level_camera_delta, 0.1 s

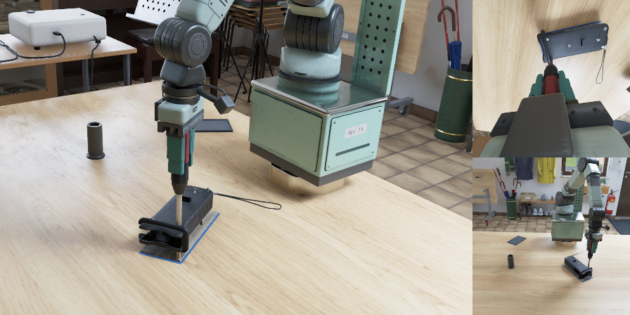R -76 450 980, 0 100 1, 33 -1 95, 30. Camera 1405, 2 40 91, 100 -6 0

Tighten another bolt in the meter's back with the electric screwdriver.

R500505500499500501470
